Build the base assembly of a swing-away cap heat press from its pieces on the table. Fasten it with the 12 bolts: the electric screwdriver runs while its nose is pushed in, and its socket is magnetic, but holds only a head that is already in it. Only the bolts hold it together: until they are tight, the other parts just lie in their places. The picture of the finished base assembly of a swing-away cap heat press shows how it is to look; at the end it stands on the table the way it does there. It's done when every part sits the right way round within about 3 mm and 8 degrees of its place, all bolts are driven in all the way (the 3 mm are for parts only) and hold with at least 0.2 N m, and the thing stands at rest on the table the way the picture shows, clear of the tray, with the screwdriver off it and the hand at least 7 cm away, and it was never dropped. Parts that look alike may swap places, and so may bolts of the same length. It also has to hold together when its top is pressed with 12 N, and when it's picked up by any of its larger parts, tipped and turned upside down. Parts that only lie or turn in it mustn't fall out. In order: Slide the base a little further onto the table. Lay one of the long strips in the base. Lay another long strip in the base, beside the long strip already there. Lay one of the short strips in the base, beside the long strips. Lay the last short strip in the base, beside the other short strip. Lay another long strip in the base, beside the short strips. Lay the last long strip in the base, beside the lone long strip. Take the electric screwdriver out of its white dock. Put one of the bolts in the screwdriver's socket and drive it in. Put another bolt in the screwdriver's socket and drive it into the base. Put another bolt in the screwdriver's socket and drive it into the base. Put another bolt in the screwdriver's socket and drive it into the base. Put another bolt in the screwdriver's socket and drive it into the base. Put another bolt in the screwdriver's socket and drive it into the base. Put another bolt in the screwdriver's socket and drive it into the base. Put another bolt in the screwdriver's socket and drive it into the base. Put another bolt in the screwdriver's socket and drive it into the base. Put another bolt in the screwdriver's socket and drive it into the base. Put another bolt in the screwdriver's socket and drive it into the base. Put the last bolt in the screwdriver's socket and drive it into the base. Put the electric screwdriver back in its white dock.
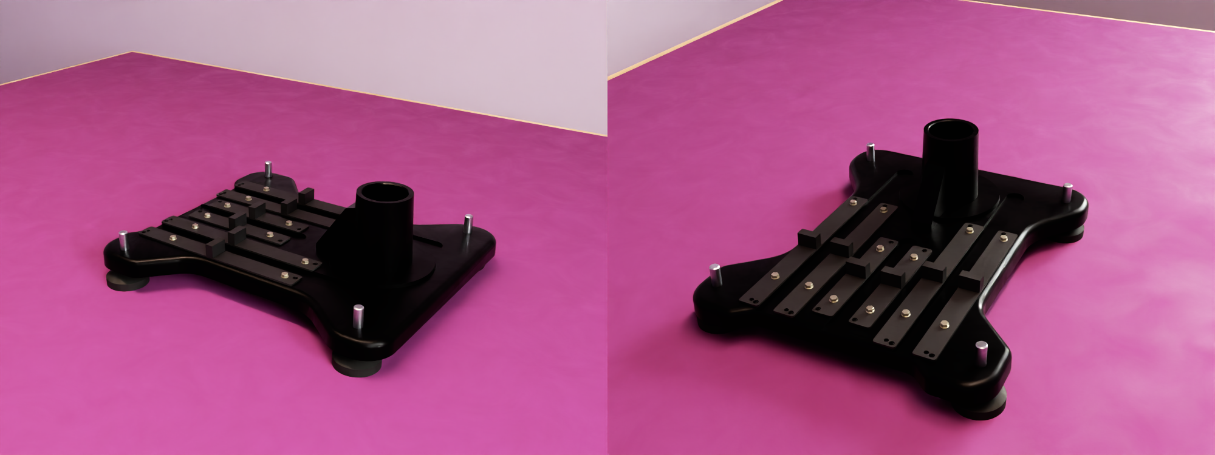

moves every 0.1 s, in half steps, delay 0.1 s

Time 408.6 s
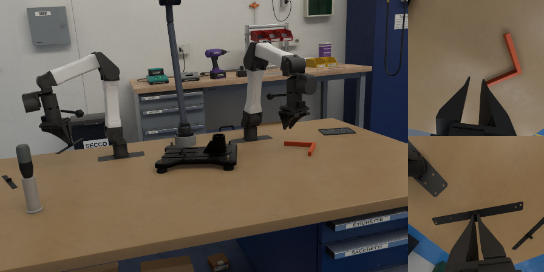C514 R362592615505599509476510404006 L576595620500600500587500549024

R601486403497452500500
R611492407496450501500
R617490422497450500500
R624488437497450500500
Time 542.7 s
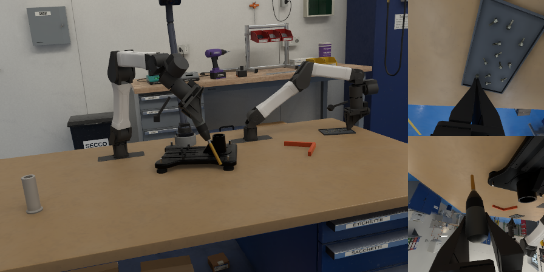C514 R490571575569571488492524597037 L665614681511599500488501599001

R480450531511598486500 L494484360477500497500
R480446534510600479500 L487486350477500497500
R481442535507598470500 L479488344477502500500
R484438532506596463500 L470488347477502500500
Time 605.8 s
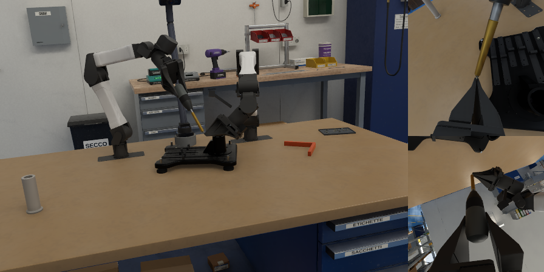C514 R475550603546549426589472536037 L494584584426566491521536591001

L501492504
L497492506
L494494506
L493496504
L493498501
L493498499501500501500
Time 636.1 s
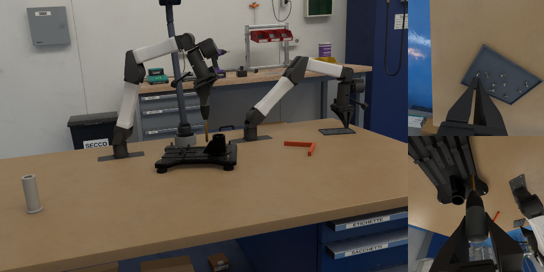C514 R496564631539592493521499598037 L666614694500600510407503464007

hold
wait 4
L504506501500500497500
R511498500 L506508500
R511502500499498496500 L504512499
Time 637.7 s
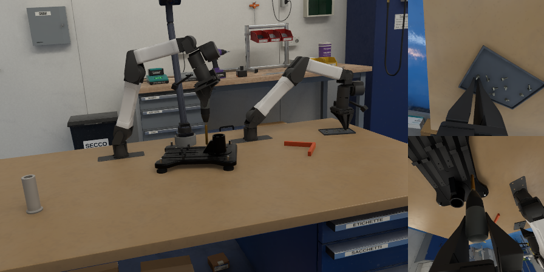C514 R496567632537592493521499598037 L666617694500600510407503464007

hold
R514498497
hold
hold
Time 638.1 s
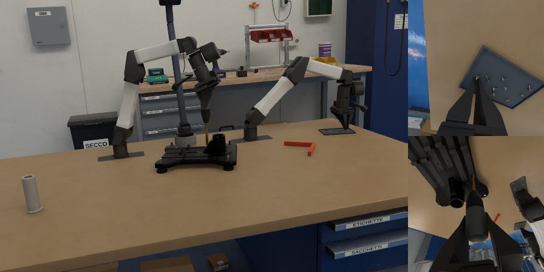C514 R496568632537592493521499598037 L666617694500600510407503464007

hold
hold
R513496499
hold
hold
R514496497499500493500
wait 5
R516494499
R517494497
R517494497497500491500
hold
hold
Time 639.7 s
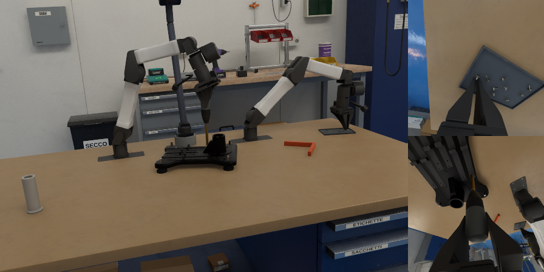C514 R497568632537593493521499598037 L666617694500600510407503464007

hold
R518492496
hold
hold
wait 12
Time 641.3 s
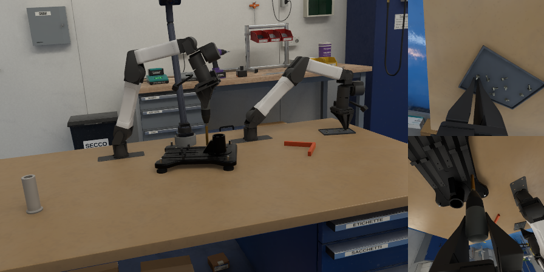C514 R497568632537593493521499598037 L666617694500600510407503464007

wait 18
R516492496 L501504501500500500493
R513494496
R509498497499500493500
R507504499
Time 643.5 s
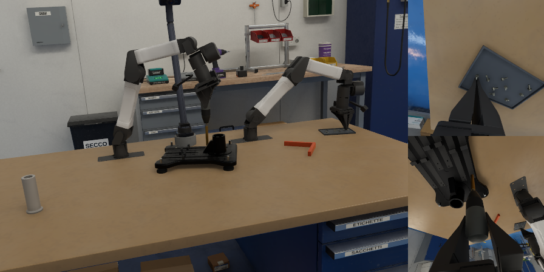C514 R497568632537593493521499598037 L666617694500600510407503464001

R504506499499500496500
R501514501
R499518501500500500500
R496518501
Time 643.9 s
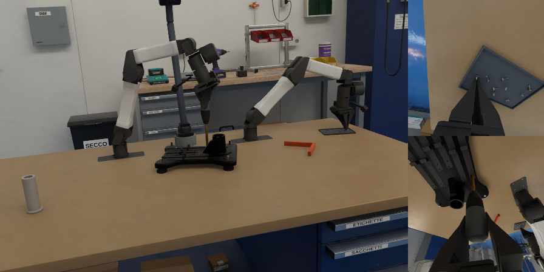C514 R496569632538592493521499598037 L666617694500600510407503464001

R496518501500500503500
hold
hold
hold
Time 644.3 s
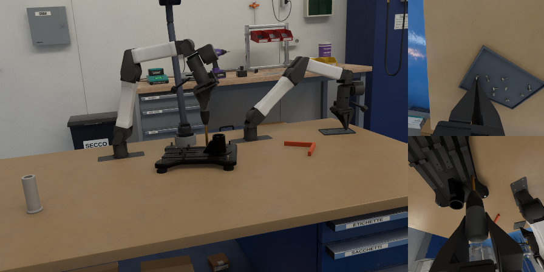C514 R495570632539592493521499598037 L666617694500600510407503464001

hold
hold
hold
hold
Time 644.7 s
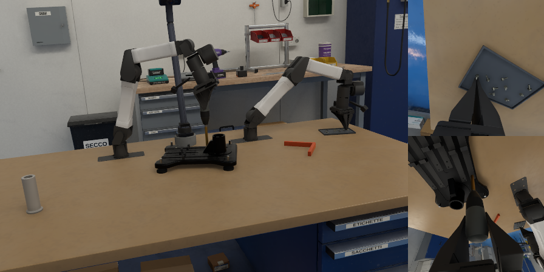C514 R495570632539592493521499598037 L666617694500600510407503464001

hold
hold
hold
hold
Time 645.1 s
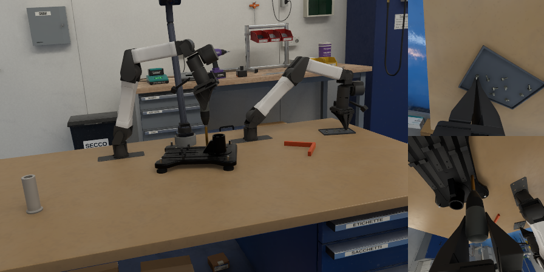C514 R495570632539592493521499598037 L666617694500600510407503464001

hold
hold
hold
hold
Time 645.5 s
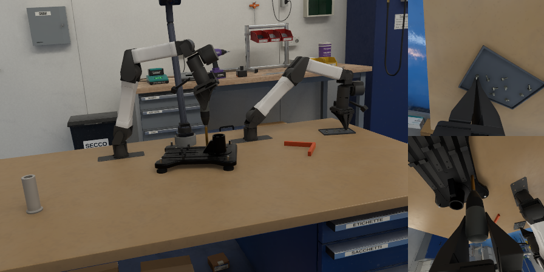C514 R495570632539592493521499598037 L666617694500600510407503464001

hold
hold
hold
hold
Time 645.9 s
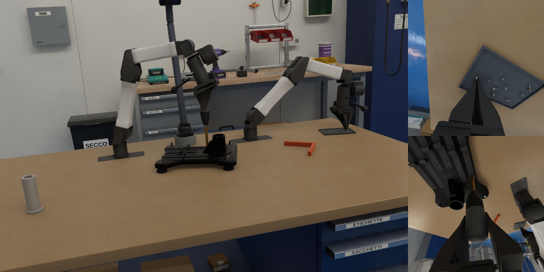C514 R495570632539592493521499598037 L666617694500600510407503464001

hold
hold
hold
hold
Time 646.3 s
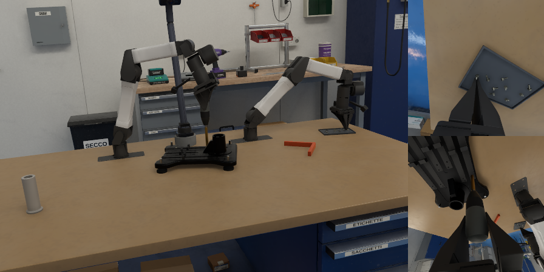C514 R496570632539592493521499598037 L666617694500600510407503464001

hold
hold
hold
hold
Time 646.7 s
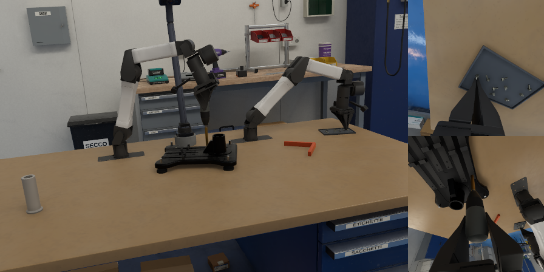C514 R496571632539592493521499598037 L666617694500600510407503464001

hold
hold
hold
hold
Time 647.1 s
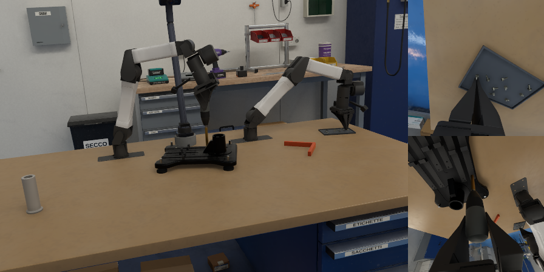C514 R496571632539592493519499598037 L666617694500600510407503464001

hold
hold
hold
hold
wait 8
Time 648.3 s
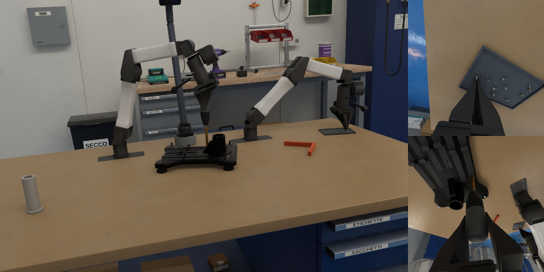C514 R496571632539592493519499598037 L666617694500600510407503464001

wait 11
R493502499500504506500 L499496496
R486488494500506506500 L492478489497502503500
R482466484496514504500 L489464469493506501500
R482444470490530499500 L493456439490514499500
R479420450482546490500 L499460402486524494500
R476408431476564479500 L504470373482532493500
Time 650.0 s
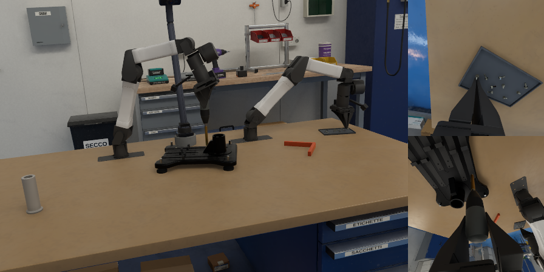C514 R495565630539591489525500597037 L666613690500600508406503467001

R477400419473576467500 L504480359480536491500
R478390415472580457500 L497482351480538491500
R488380411472580446500 L490482350480540491500
R501382409474576436500 L483482349479540493500
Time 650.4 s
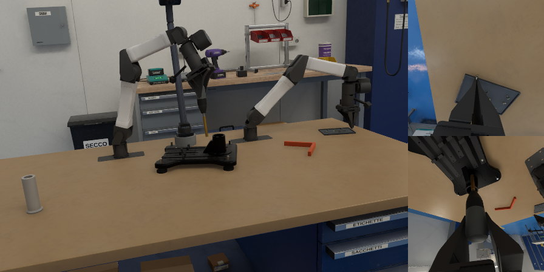C514 R492552621545583467553505585037 L665611670503600500402503483001

R506394410475574426500 L476484350480540494500
R508412414475570421500 L469486351479538496500
R502434419477566419500 L460486354479538496500
R492454426478564421500 L453484358479538496500
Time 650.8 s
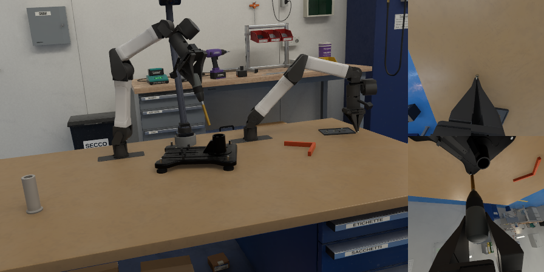C514 R488541611549568445577496564037 L661610648504600491400504502001

R482468433481560423500 L444482361480540497500
R475478443484554432500 L440482362480540497500
R471488456486544440500 L435482365480540497500
R473498470492534452500 L429480371479540498500
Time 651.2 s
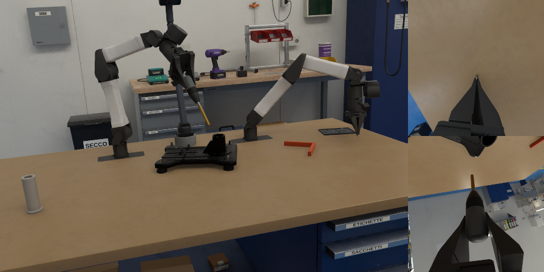C514 R481544604547552429588480544037 L652608628502599483402505521001

R479504481496522465500 L425478375479540498500
R489502491500512477500 L417478379479540498500
R497496497502506484500 L409480385477540500500
L405480389479540501500
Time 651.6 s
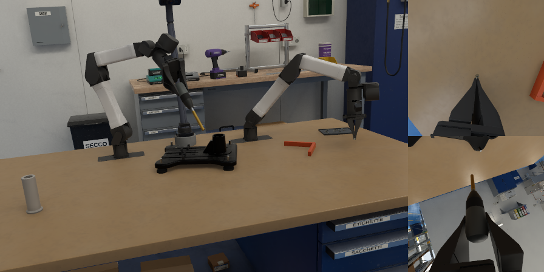C514 R475549603545549425589473536037 L639606607497597475409508541001

R509484497499502487500 L402480395479540501500
L399482395479540501500
R510482496 L395482399477540503500
L392482402477540503500
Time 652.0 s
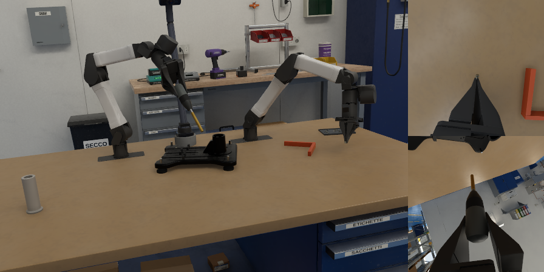C514 R475550603545549425589473536037 L623605592489594469419510558001

L388480406479540504500
L382476414477542505500
L375476421477542505500
L369476430479542507500
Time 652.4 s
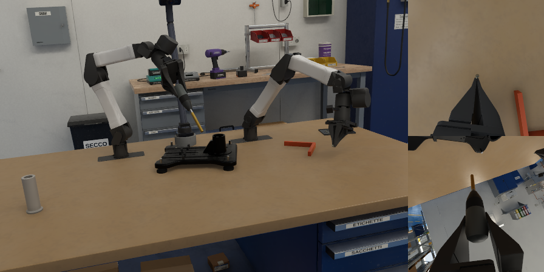C514 R475550603545549425589473536037 L608603581481592465430513570001

L363474435479542507500
L362474442479540507500
L358470449479540510500
L357470455479540510500
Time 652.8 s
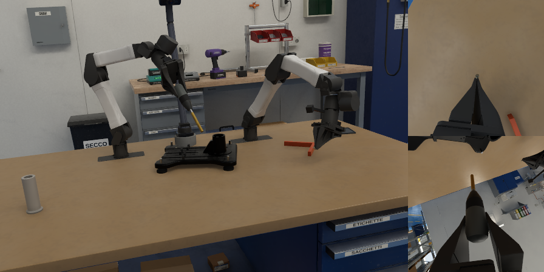C514 R475550603545549425589473536037 L587601572470588463445516582001

L356468462479542510500
L357470469479542510500
L356472479480542511500
L357472486482542513500
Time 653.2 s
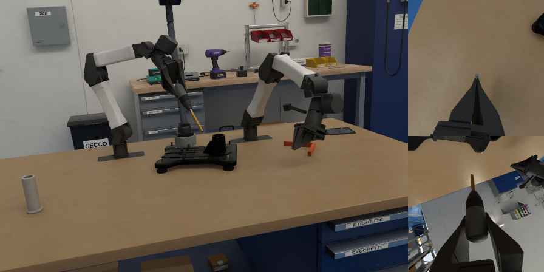C514 R475550603545549425589473536037 L566598567459584464462520590001

L356470493480542514500
L357468500480542514500
L357466509481542515500
L356468516481542515500
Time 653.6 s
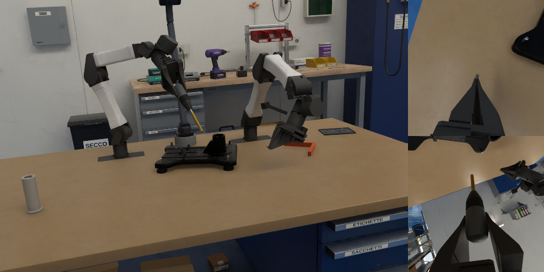C514 R475550603545549425589473536037 L544595566447579468480524595001

L356470524483544517500
L357472534483544517500
L358472541484542518500
L358472547484542518500
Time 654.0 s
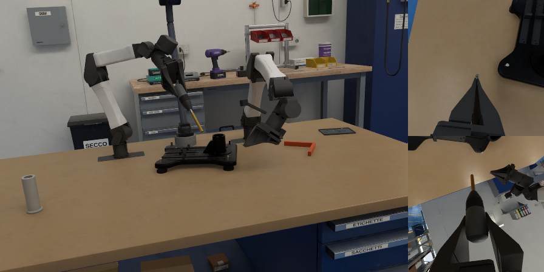C514 R475550603545549425589473536037 L523593570436573477498529596001

L365474548486540517500
L379476549487536515500
L401476547493528513500
L426474545497520508500
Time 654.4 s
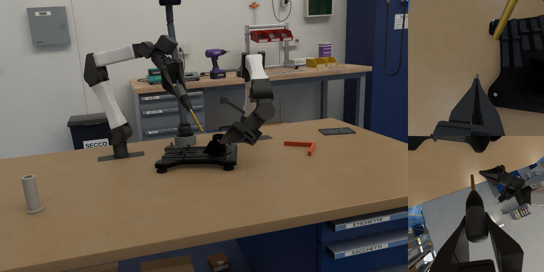C514 R475550603545549425589473536037 L503590578428568487515533593001

L450472535500512506500
L472474525
L484482515
L491488511
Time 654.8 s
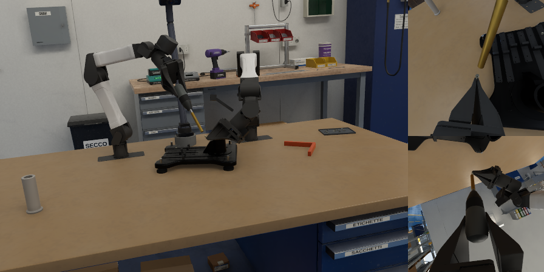C514 R475550603545549425589473536037 L495587583426566491521535591001

hold
hold
hold
hold
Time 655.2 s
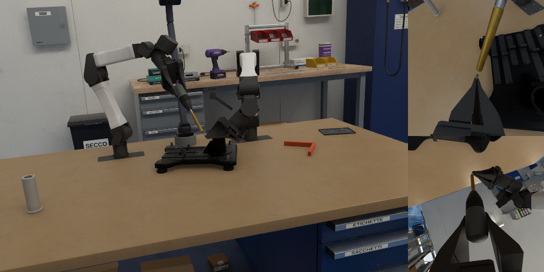C514 R475550603545549425589473536037 L494587584426566492521535592001

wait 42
R511478494 L497494503499502501500
R511478492 L494494503497504503500
L491492503
L491490503497502503500
R513478493496502487500 L493488504499500501500
L496488507
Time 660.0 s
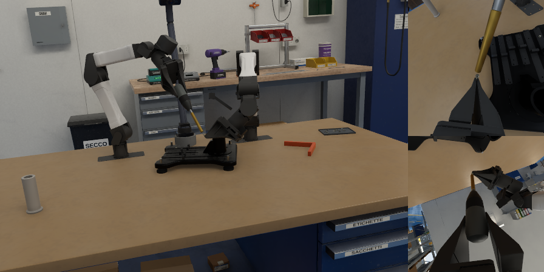C514 R474550603545549425589472536037 L494586584426566492522535591001

L496488507
L494488506
L493488504501500501500
L493486501500500503500
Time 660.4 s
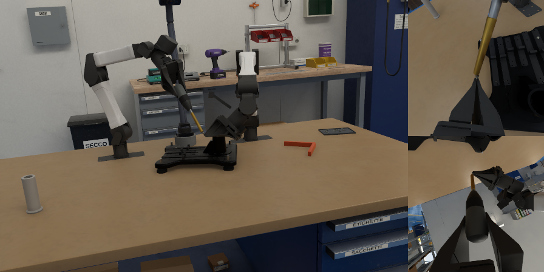C514 R474550603545549425589472536037 L493585585425566492522535591001

L497486500
L501488499499500504500
L503490500
hold
hold
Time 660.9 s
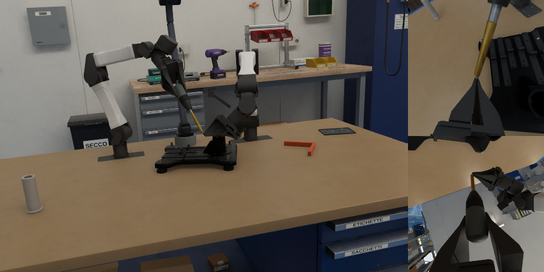C514 R474550603545549425589472536037 L493585585425566492521536591001

L496492504
L493492504
L490494504
hold
L492494500500500503500
L496494499501500501500
L497492500503500503500
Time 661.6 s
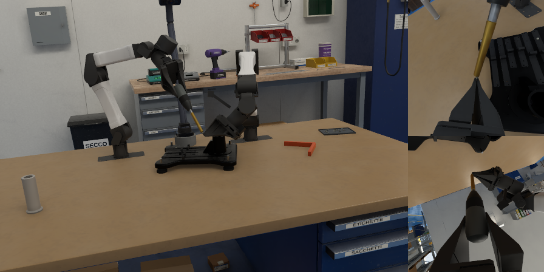C514 R474550603545549425589472536037 L493585585425566492522536591001

L500492500
L503492503501502504500
L503492506
R511478494 L501490507500502503500
L497490508
L491490508499502504500
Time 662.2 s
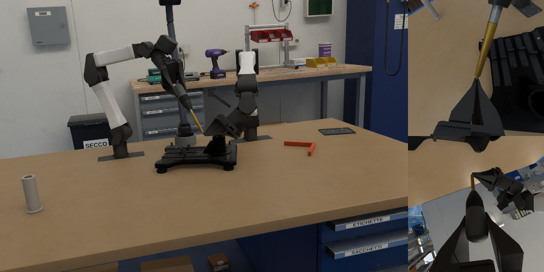C514 R475550603545549426589472536037 L493584585425566491521536591001

L490492507
L491492506501500504500
hold
L494494503504500504500
hold
hold
hold
L496492504
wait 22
R516476493490494493500 L494492506
R520474497484482498500 L496490507503500506500
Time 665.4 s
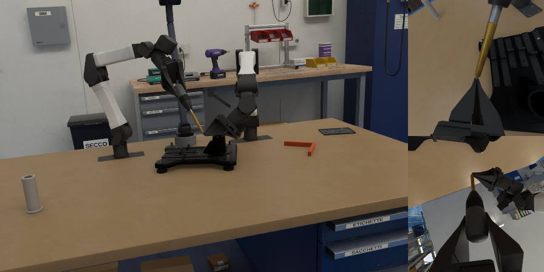C514 R475550603545549426589472536037 L493585585425566491521536591001

R524474499477466508500 L497488508
R525474500470454515500 L499486507501500507500
R525474500466444520500 L500486503500500506500
R524474502462440521500 L501486501
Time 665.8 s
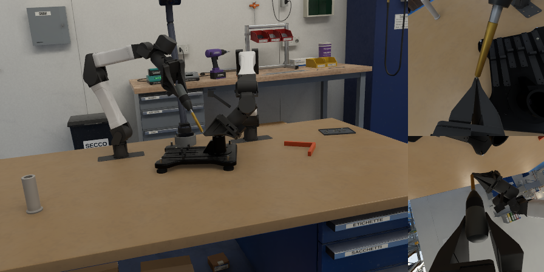C514 R475550603552548430584484551037 L493585586425566491521536591001

R523476503460438522500 L499486501
R523476503459436524500
R521476502460436525500 L493486504
R521478502460436525500 L490488504
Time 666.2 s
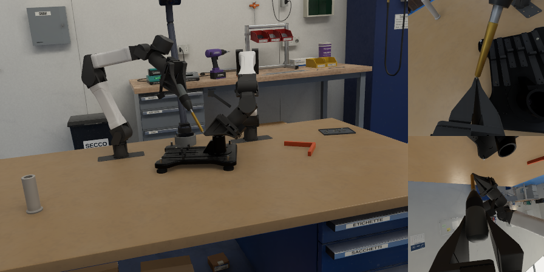C514 R475550604562548438569505573037 L494584585425566491521536591001

R518480502460436525500 L489488503
R516484502462436527500 L490490501
R513486502463438528500
R513486502463438528500 L492492500
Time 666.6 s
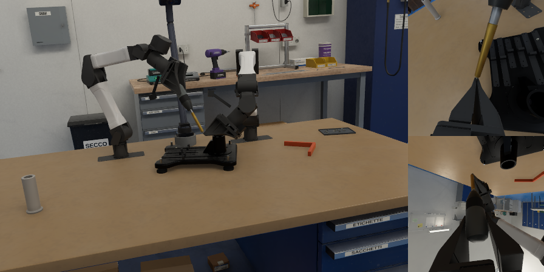C514 R475551604569551449545525586037 L493584585425566491521536591001

R511486503464440527500
R511486500466442525500
R510484499472454517500 L496490501
R511482494479468510500 L497490503
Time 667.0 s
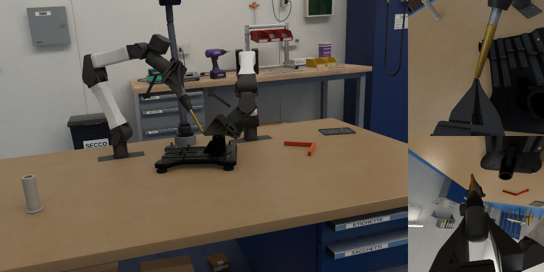C514 R475551604573555459519540589037 L493584585425566491521536591001

R511478494484482501500 L500490503
R514472492489492494500 L503490503500500503500
R516470493490498490500 L503496500499500501500
L506504497499500499500
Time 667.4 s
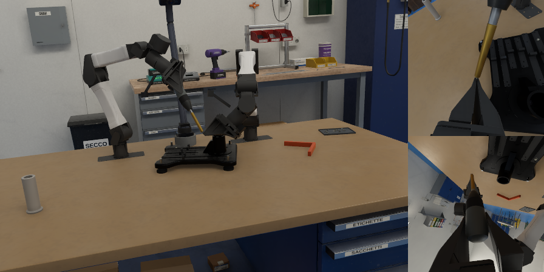C514 R475551605573557462512544589037 L493584585425566491520536591001

R517470492490500487500 L506512494497500497500
L507516493
L509518492499500496500
hold
hold
